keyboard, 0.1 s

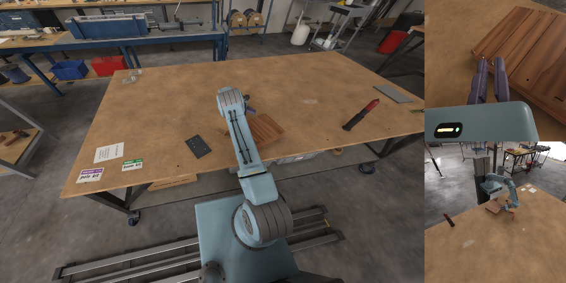R 255 583 673, 92 25 -31, -32 0 -95, 11. Base. Camera 674, 0 79 61, 100 0 0

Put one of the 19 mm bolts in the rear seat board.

> d1 r1 w5
